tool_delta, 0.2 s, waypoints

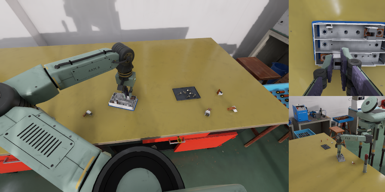R -90 484 409, -3 100 1, -97 -3 22, 12. Base. Camera 541, 0 77 63, 100 0 0

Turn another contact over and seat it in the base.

R500500504500500500488 B500500500
